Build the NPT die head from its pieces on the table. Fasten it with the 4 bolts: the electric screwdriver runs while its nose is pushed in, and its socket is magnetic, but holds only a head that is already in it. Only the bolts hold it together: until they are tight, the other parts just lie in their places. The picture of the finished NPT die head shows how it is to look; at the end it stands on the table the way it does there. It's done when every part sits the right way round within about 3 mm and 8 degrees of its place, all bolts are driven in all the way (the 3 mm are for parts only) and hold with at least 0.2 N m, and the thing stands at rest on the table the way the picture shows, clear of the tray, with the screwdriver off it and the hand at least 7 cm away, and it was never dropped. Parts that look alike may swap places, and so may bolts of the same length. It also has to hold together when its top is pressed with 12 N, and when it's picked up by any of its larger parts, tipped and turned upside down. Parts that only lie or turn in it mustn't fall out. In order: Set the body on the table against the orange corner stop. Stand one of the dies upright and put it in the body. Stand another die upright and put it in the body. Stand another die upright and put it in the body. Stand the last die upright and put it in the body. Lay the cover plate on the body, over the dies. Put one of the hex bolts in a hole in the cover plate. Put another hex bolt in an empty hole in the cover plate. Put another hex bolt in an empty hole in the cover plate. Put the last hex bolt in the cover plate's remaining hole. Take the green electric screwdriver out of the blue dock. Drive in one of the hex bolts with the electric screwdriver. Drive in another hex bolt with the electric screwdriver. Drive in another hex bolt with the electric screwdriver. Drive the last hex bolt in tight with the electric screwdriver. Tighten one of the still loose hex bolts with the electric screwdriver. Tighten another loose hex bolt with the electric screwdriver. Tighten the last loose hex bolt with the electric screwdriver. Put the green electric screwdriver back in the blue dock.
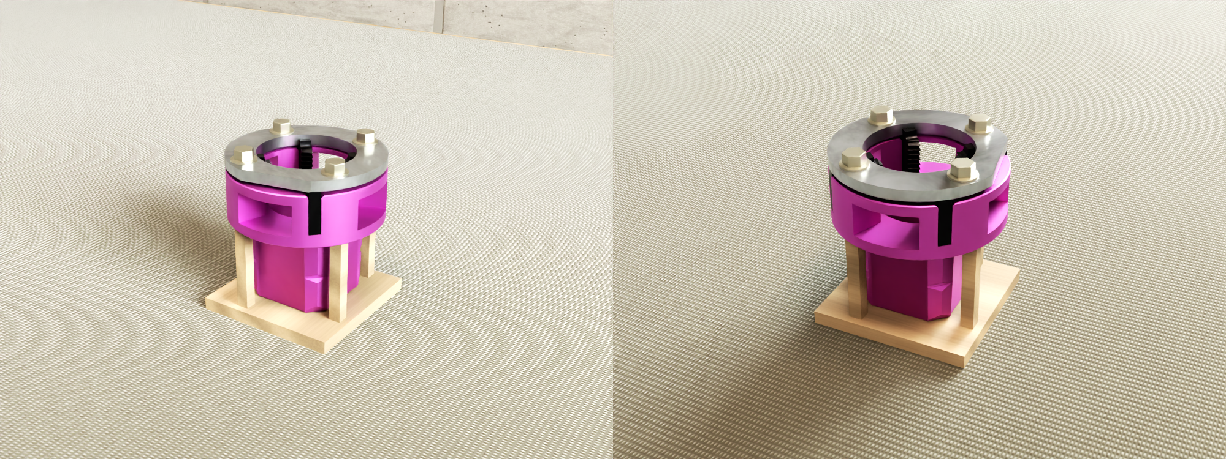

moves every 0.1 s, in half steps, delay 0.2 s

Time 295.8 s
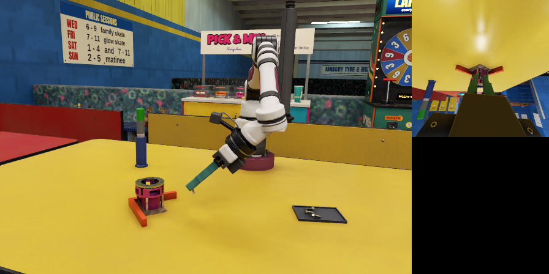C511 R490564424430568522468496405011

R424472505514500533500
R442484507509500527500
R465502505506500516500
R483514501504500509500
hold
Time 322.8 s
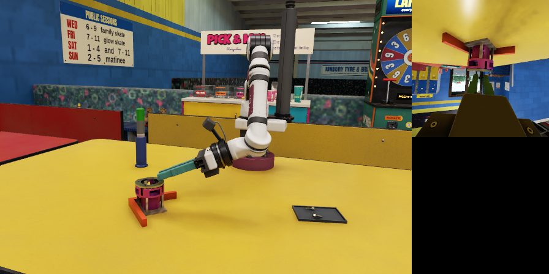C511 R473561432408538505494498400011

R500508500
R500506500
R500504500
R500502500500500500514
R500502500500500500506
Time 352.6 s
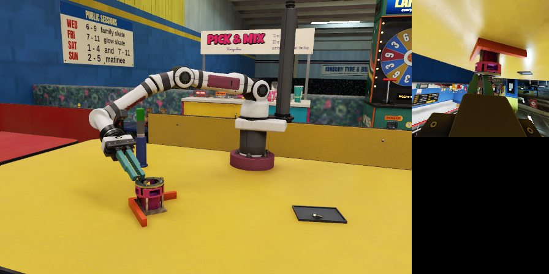C511 R460563433557549433575502566011

hold
hold
hold
hold
hold
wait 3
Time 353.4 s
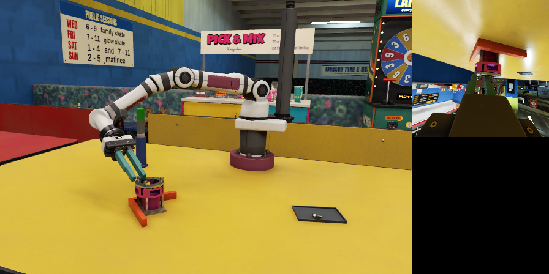C511 R460563433557549433575502566017

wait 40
R502494499499498502500
R505478497499496504500
R512464493498492506500
R529460487498484514500
R543464481496476520500
R551470481494472521500
R552474484494470521504
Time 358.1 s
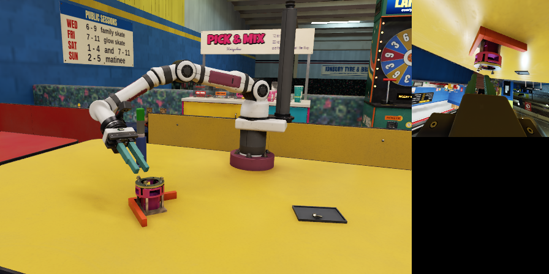C511 R463557431558552437570508571017

R551476487494470521500
R551480487492470521500
R551486489492468521497
R551490489492468521500
R548494491492468521500
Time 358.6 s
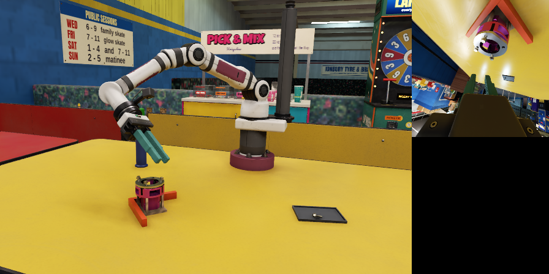C511 R478549426561562451543527586021

R548496493493468519500
R547500495493468519500
R543500494491468518500
R543504495491468518500
R543506495491468516500
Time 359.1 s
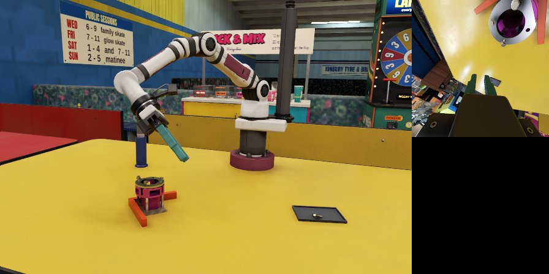C511 R490548424562570463512538592018

R541506495491466516500
R538506496491466516504
R538510498491468516500
R538512498490468514500
R538510498490466514500
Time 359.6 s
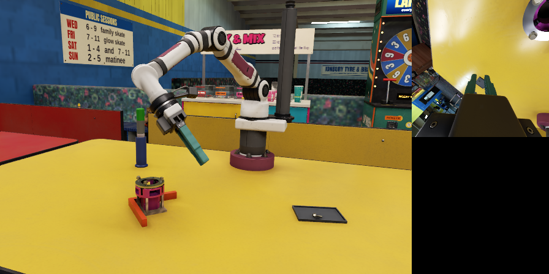C511 R503550423558578477473545585018

R536510498490466514497
R536512498490468514500
R535514500490466514500
R534514499490466514507
R534514499490466512500
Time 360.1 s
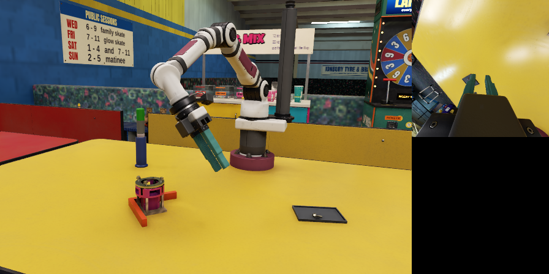C511 R514553422553584486442547567022

R532514499490466512500
R532514499490466512500
R532514499491466510500
R530514498491466510500
R531514500491464510500
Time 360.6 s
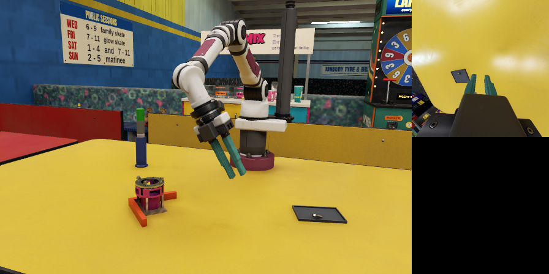C511 R522557422546588494421544542019

R531512500491464510500
R531510500491466510500
R529510500491466510500
R529510500492464508500
R529510500490464507504
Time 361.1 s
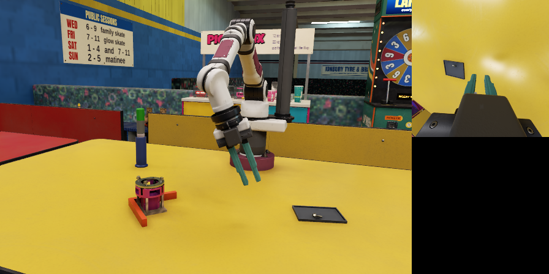C511 R531561422538593501407537506019

R529510500490464507500
R529510500492464508500
R529510502492464508497
R529508502492466508500
R529508500492464506500
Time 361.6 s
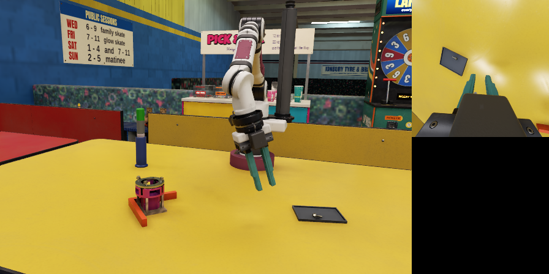C511 R539563422530595504408530474023

R527510499492464506500
R527510501492464506500
R529506502492464506500
R529506500492464506500
R529506500492464506500
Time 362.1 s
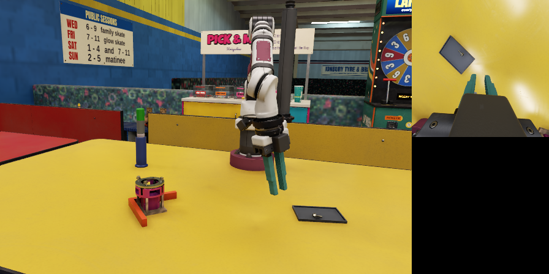C511 R547566422522598505421521442020

R529506502492464506500
R529506502492464506500
R529506502495464505500
R531506502495464505500
R531506500493464504500
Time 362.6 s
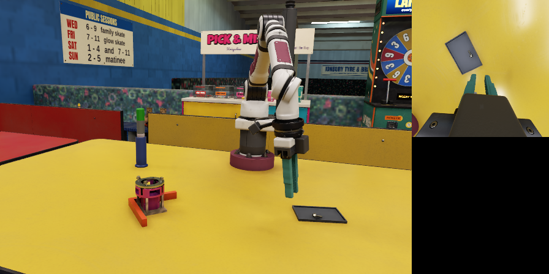C511 R556568423513599504448510415020

R529506500492464506500
R531506502494462507500
R531510502495464505500
R528516504495468503500
R524520503495472503500
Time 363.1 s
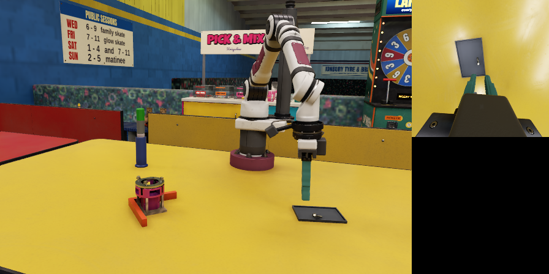C511 R563570423507600502477503403020

R515526500498482501500
R506526500498492501500
R502516501
hold
hold
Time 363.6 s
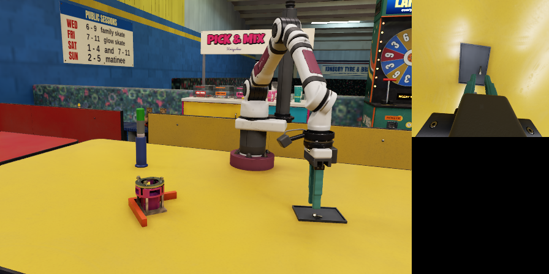C511 R568576424504600500498500400020

hold
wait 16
R500502500500500500497
R500510500500498500507
R502518499
R502518499
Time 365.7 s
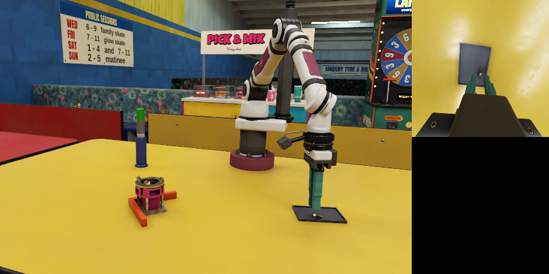C511 R568577424504600499499499400017

R500518500
R500516500
R500514500
hold
hold
